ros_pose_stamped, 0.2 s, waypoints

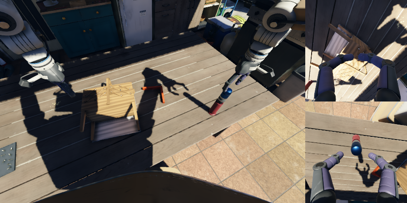R 476 -355 235, 0 0 -100, -50 87 0, 65, tips 0 -41 146, 0 40 147. L 417 342 251, 0 0 -100, 61 79 1, 9, tips 0 13 130, 0 -13 130. Base. Head 0 55. Camera 91 0 664, 57 0 -82, 0 -100 0
right_pose: {position: {x: 0.4758, y: -0.3553, z: 0.2349}, orientation: {x: 0.257, y: -0.966, z: -0.001, w: 0.001}}
right_gripper: {position: 0.0646}
right_thumb: {thumb_x: 0.0000, thumb_y: -0.0410, thumb_z: 0.1462}
right_index: {index_x: 0.0000, index_y: 0.0402, index_z: 0.1468}
left_pose: {position: {x: 0.4170, y: 0.3417, z: 0.2511}, orientation: {x: 0.321, y: 0.947, z: 0.003, w: 0.002}}
left_gripper: {position: 0.0093}
left_thumb: {thumb_x: 0.0000, thumb_y: 0.0130, thumb_z: 0.1296}
left_index: {index_x: 0.0000, index_y: -0.0129, index_z: 0.1302}
base: {forward: 0.0000, left: 0.0000, turn_left: 0.000}
head: {pan: 0.000, tilt: 0.959}

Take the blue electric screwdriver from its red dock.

right_pose: {position: {x: 0.4745, y: -0.3552, z: 0.2146}, orientation: {x: 0.257, y: -0.966, z: -0.001, w: 0.001}}
right_gripper: {position: 0.0573}
right_thumb: {thumb_x: 0.0000, thumb_y: -0.0360, thumb_z: 0.1452}
right_index: {index_x: 0.0000, index_y: 0.0332, index_z: 0.1459}
left_pose: {position: {x: 0.4170, y: 0.3417, z: 0.2511}, orientation: {x: 0.321, y: 0.947, z: 0.002, w: 0.001}}
left_gripper: {position: 0.0092}
left_thumb: {thumb_x: 0.0000, thumb_y: 0.0128, thumb_z: 0.1297}
left_index: {index_x: 0.0000, index_y: -0.0131, index_z: 0.1301}
base: {forward: 0.0000, left: -0.0001, turn_left: 0.000}
